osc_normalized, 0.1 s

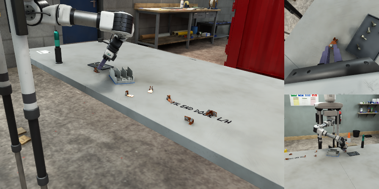R 625 97 794, -42 36 -83, 66 75 -1, 14. Base. Camera -193 -1081 1210, 65 65 -38, 72 -70 4

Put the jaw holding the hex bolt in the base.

[-0.003, 0.017, 0.010, -0.044, -0.052, 0.082, 0.75, 0.000, 0.000, 0.000]
